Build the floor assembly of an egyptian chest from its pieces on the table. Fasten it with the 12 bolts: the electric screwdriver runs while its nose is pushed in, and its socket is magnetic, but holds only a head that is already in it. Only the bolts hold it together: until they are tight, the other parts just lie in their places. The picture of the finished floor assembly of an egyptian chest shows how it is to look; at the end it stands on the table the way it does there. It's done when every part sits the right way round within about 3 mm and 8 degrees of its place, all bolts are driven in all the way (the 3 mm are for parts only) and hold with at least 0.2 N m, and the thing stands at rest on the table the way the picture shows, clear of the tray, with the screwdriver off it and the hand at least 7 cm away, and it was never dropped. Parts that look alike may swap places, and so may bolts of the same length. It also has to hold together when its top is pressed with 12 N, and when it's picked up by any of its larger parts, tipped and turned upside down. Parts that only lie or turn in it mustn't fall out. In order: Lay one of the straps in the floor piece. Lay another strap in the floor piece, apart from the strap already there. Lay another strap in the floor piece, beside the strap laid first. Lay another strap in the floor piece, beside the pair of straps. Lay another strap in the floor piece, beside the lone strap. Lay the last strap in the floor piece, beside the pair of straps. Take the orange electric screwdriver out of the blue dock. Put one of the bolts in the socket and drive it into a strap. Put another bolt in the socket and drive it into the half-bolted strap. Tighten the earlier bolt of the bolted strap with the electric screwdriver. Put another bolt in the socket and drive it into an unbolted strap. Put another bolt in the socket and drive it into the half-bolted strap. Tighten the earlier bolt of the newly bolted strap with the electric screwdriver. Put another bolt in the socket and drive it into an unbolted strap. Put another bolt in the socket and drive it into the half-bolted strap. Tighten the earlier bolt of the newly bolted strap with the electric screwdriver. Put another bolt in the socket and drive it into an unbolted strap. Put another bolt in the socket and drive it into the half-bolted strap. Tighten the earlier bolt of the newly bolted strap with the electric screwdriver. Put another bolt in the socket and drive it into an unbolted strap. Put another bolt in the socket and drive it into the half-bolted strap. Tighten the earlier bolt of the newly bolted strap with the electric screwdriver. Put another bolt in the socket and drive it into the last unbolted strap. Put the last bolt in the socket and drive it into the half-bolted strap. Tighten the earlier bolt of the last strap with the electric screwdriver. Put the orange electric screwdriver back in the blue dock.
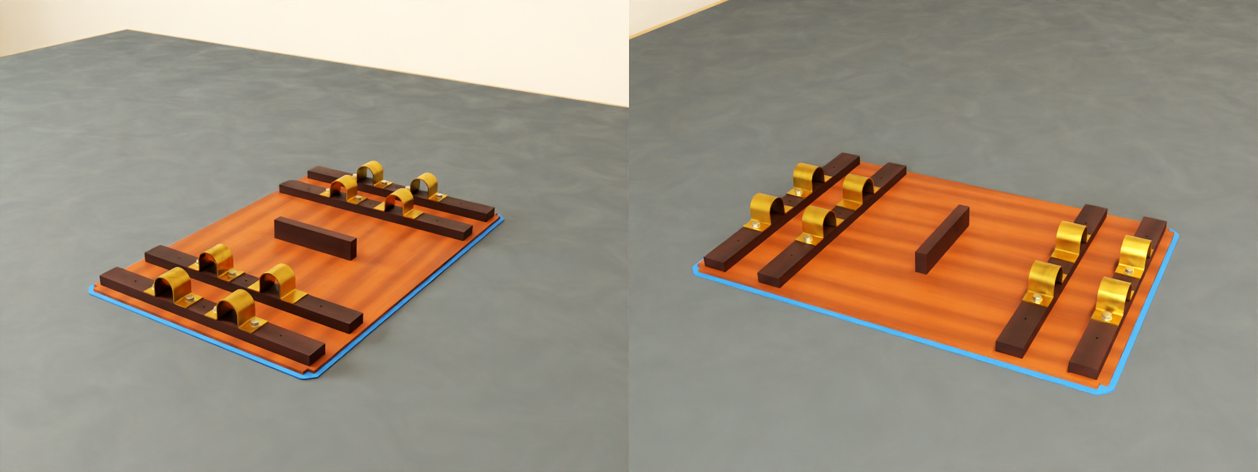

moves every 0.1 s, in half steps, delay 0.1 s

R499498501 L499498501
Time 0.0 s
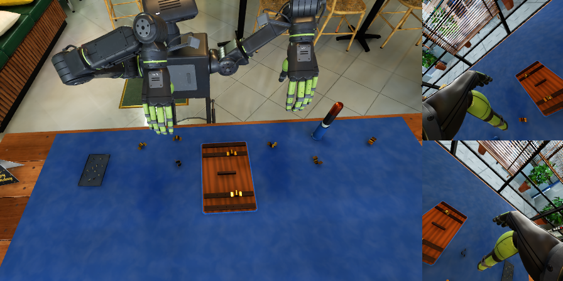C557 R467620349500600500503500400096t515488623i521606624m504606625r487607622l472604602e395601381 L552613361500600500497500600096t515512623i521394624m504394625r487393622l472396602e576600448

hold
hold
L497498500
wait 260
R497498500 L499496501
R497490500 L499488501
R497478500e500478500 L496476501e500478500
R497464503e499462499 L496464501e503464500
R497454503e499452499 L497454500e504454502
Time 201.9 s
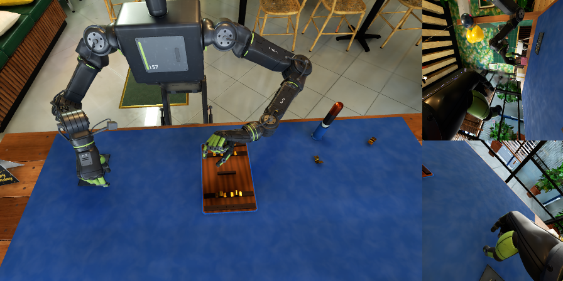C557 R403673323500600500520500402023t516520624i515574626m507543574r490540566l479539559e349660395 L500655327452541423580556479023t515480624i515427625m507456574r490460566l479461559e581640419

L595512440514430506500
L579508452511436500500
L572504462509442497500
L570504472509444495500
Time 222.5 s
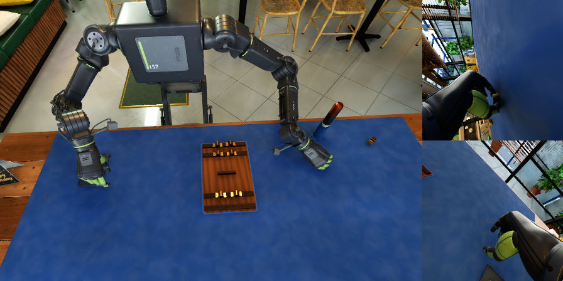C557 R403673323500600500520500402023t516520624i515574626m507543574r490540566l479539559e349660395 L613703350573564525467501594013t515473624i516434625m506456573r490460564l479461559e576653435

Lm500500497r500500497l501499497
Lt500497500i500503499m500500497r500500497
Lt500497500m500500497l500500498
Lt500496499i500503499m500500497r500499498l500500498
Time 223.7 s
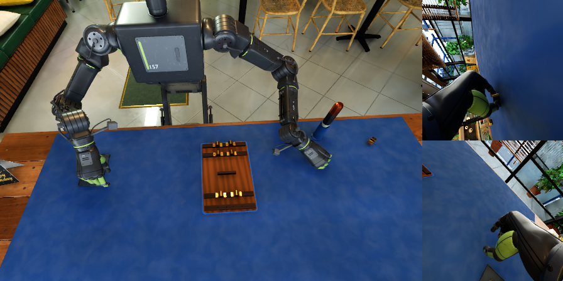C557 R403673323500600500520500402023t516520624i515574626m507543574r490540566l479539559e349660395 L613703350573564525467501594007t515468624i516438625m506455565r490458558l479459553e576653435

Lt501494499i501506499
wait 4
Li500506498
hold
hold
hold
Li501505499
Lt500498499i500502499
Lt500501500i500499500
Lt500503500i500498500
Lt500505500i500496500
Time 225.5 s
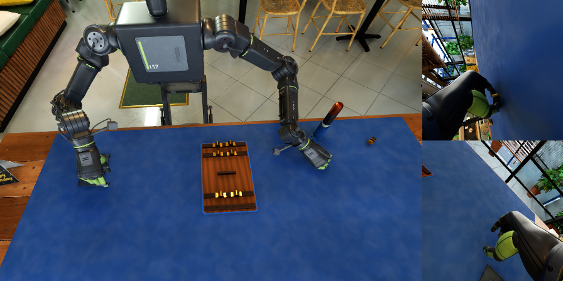C557 R403673323500600500520500402023t516520624i515574626m507543574r490540566l479539559e349660395 L613703350573564525467501594014t515473624i515433625m506455566r490458559l479459553e576653435

Lm500499504r500502503
Lm500500502r500500502l500500502
L501498501m500500502r500500502
Lt500498500i500502500m500501503r500499503l501502503
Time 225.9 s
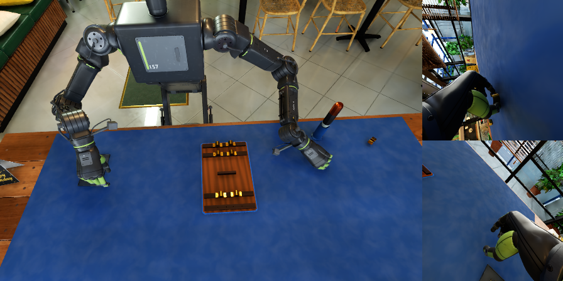C557 R403673323500600500520500402023t516520624i515574626m507543574r490540566l479539559e349660395 L613703350573564525467501594015t515474624i515432625m506456571r490461563l478459557e576653435

L500496503t500496500i500505500
Lt500496500i500505500
Lt500496500i500504500m500500501
Lt500497499i500504499r500500499
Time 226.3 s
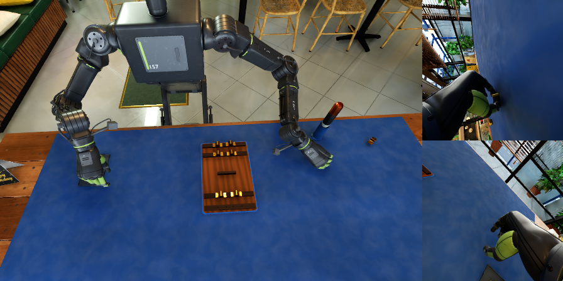C557 R403673323500600500520500402023t516520624i515574626m507543574r490540566l479539559e349660395 L613703350573564525467501594009t515470624i516436626m506457574r490460566l479461559e576652435

Lt501494499i501507498m500500497r500500497l500500498
hold
Lm500500497r500500497l500500497
Lt500494499m500500497r500500497
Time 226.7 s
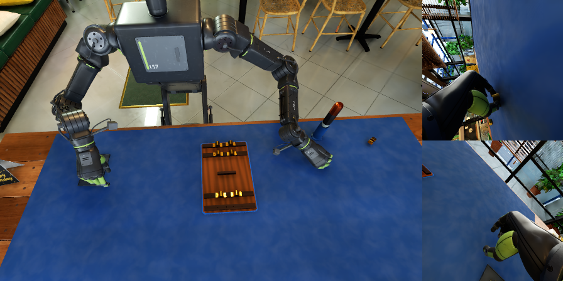C557 R403673323500600500520500402023t516520624i515574626m507543574r490540566l479539559e349660395 L613703350573564525467501594007t515469624i516439625m507456572r490460564l479461558e576652435

Lm500500497l501499498
Lt500494498m500500497r500499497l501499498
Lm500500497l500499498
hold
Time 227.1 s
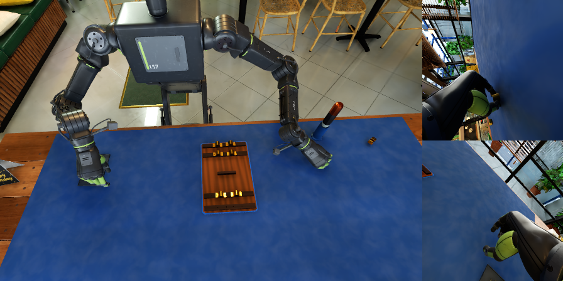C557 R403673323500600500520500402023t516520624i515574626m507543574r490540566l479539559e349660395 L613703350573564525467501594006t515469624i516438625m507456568r490460561l479460555e576652435

Lm500499498r500499499l500499499
Lr500499499l500499499
Lr500499499
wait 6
Lt501494499
hold
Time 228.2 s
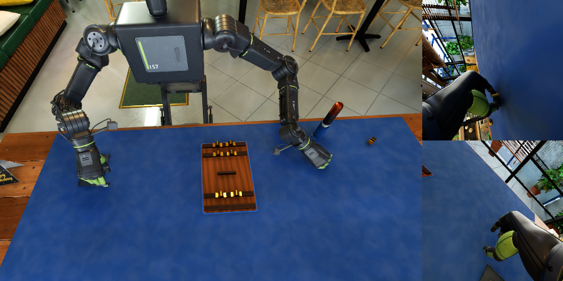C557 R403673323500600500520500402023t516520624i515574626m507543574r490540566l479539559e349660395 L613703350573564525467501594007t515469624i516438625m507455565r490458558l478459553e576652435

hold
hold
L499494501
L499486501
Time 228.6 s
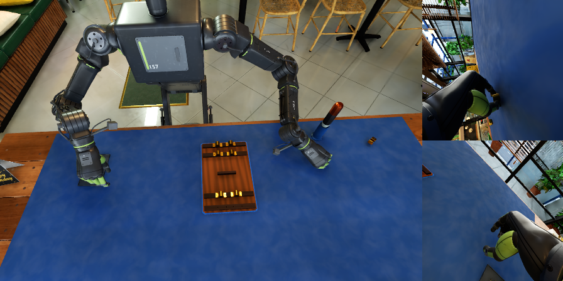C557 R403673323500600500520500402023t516520624i515574626m507543574r490540566l479539559e349660395 L613703350573564525467501594007t515469624i516438625m507455565r490458558l478459553e576652435

L494476500498500504500
L487464498497498511500
L477456497494498520500
L469454496489498529500
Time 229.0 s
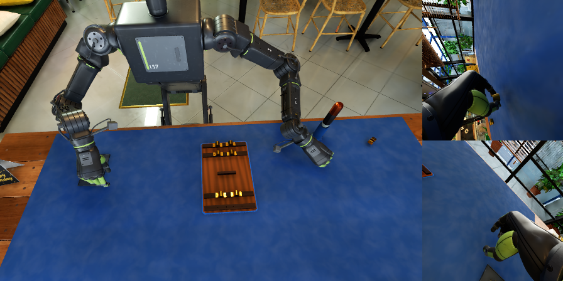C557 R403673323500600500520500402023t516520624i515574626m507543574r490540566l479539559e349660395 L611697349569568524466501594007t515469624i516438625m507455565r490458558l478459553e578650435

L461456493486498538500
L455460490485498542500
L452468490483498546500
L452476490483498546500
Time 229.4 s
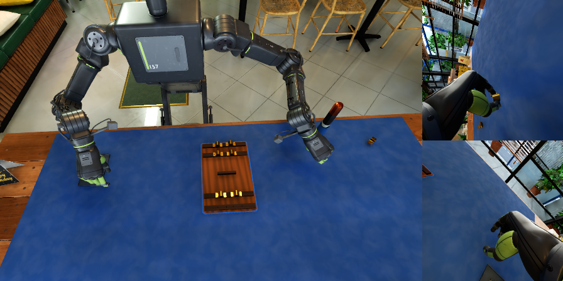C557 R403673323500600500520500402023t516520624i515574626m507543574r490540566l479539559e349660395 L600689347542589515465500594007t515469624i516438625m507455565r490458558l478459553e580646438

L449484490482498548500
L452490490482498548500
L452496490482498548500
L452500490483498546500
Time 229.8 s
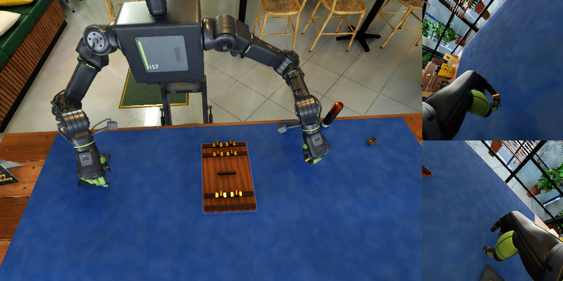C557 R403673323500600500520500402023t516520624i515574626m507543574r490540566l479539559e349660395 L590687344512599504464501593007t515469624i516438625m507455565r490458558l478459553e578649440

L452504490483498546500
L451506489482498548500
L452512490482498548500
L452520490482498548500
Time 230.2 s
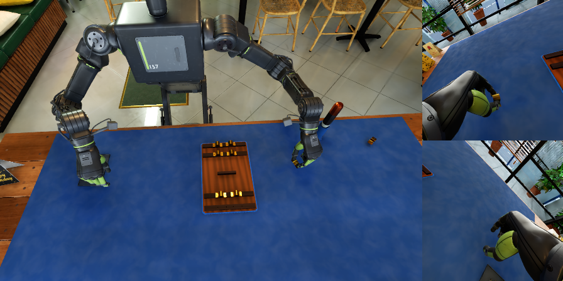C557 R403673323500600500520500402023t516520624i515574626m507543574r490540566l479539559e349660395 L577689341473596490462499593007t515469624i516438625m507455565r490458558l478459553e571659442

L452528490482498545500
L455536490483498541500
L463538493486498532500
L475536497490498524500
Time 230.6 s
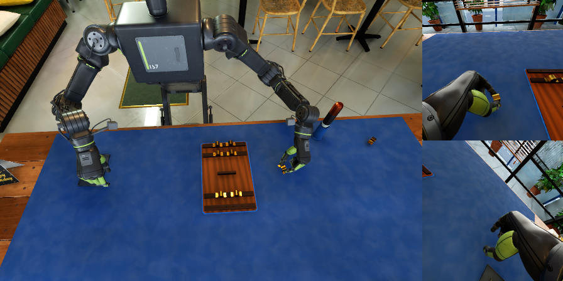C557 R403673323500600500520500402023t516520624i515574626m507543574r490540566l479539559e349660395 L567695339448583479461499592007t515469624i516438625m507455565r490458558l478459553e564666443

L484526498494500514500
L492516500497500506500
L499506501
Li500505499
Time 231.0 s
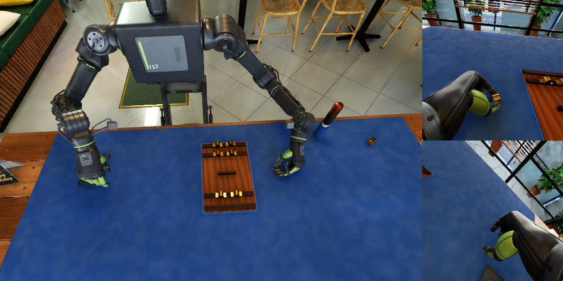C557 R403673323500600500520500402023t516520624i515574626m507543574r490540566l479539559e349660395 L564700338441577476461499592007t515469624i516438625m507455565r490458558l478459553e559670443

L499500501
hold
L499498501
hold
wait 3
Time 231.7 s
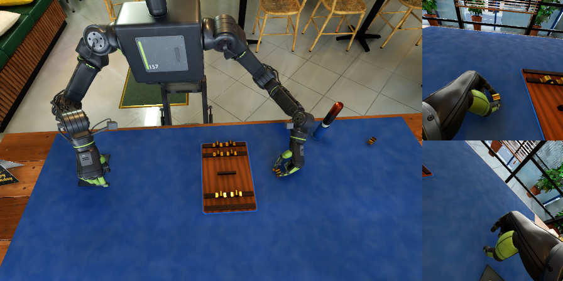C557 R403673323500600500520500402023t516520624i515574626m507543574r490540566l479539559e349660395 L564701338441577476461499592007t515468624i515438626m507455565r490458558l478459553e559670443

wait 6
L497498500499502501500
L497500500497502500500
L497502500497502500500
L497504500497502500500t500495498
L497502500497502500500
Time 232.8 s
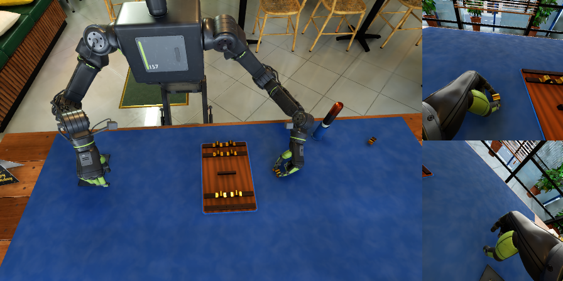C557 R403673323500600500520500402023t516520624i515574626m507543574r490540566l479539559e349660395 L564701338440576475462501593007t515468624i515438626m507455565r490458558l478459553e558671443

L497502500
hold
hold
hold
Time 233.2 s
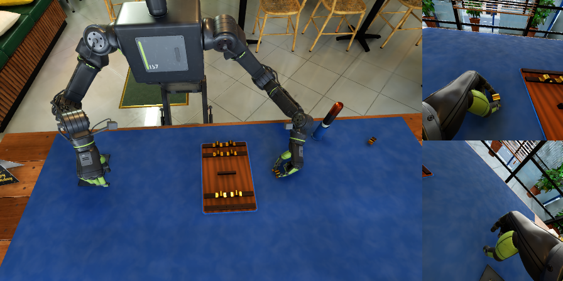C557 R403673323500600500520500402023t516520624i515574626m507543574r490540566l479539559e349660395 L564702338440576475463501593007t515468624i515438626m507455565r490458558l478459553e558671443

Li501506498
hold
hold
Lt500494499
hold
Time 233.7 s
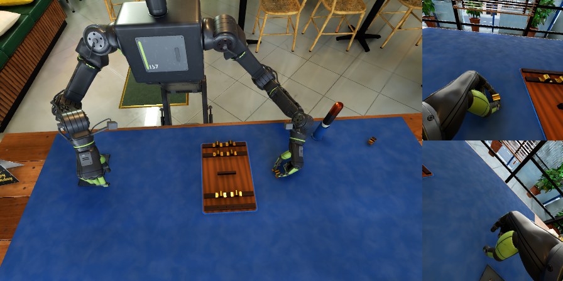C557 R403673323500600500520500402023t516520624i515574626m507543574r490540566l479539559e349660395 L564702338440576475463501593007t515469624i515438625m507455565r490458558l478459553e558671443

hold
Lt500496499i500503499
Lt500499500i500501500
Lt500502500i500499500
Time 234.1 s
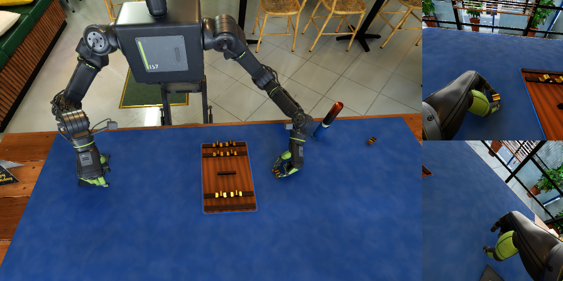C557 R403673323500600500520500402023t516520624i515574626m507543574r490540566l479539559e349660395 L564702338440576475463501593007t515469624i515438625m507455565r490458558l478459553e558671443

Lt500504500i500497500
Lt500507500i500493500m500500501r500500501l500500501
Lt501509500i500490500m500502504r500501504l500502503
Lm500501504r500501505l500501504
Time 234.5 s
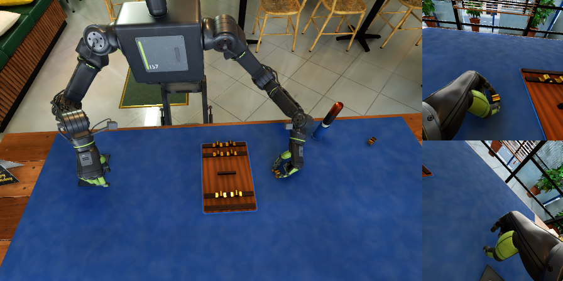C557 R403673323500600500520500402023t516520624i515574626m507543574r490540566l479539559e349660395 L564702338440576475463501593017t515476624i515431625m507456567r490459560l478459554e558671443

Lt500504500m500500506r500501505l500500503
Lm500500505r500501503l500500502
Lr500500502
Ll501501502
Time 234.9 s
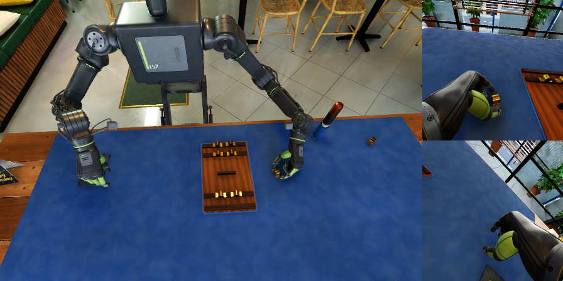C557 R403673323500600500520500402023t516520624i515574626m507543574r490540566l479539559e349660395 L564702338440576475463501593023t515480624i515427625m507457573r490460565l478460558e558671443

L499496501r500500501
L499494501
L499492501
L501488501m499500501
L506480503
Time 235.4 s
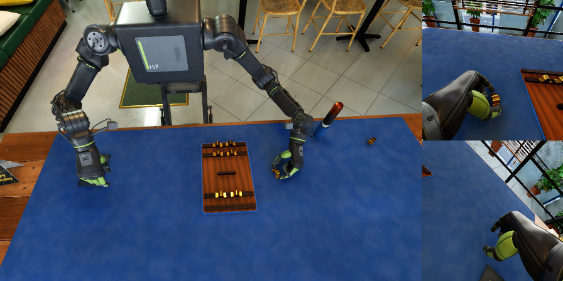C557 R403673323500600500520500402023t516520624i515574626m507543574r490540566l479539559e349660395 L564701338440576475463501593023t515480624i515427625m507457574r490460566l479461559e558671443

L508474503
L507476504
L504484504
L503490503
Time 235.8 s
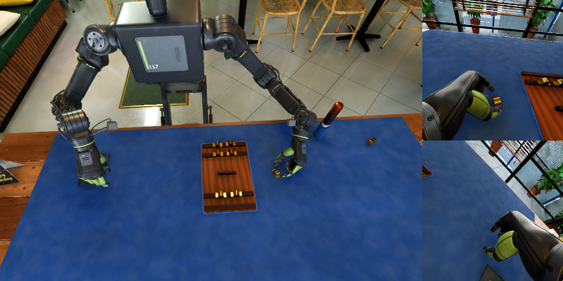C557 R403673323500600500520500402023t516520624i515574626m507543574r490540566l479539559e349660395 L566697338440576475463501593023t515480624i516427625m506457574r490460566l479461559e560669444

L501494501
hold
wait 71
Lt500499500i499501500
L499494501502500496500t500496500i500503500m500500499
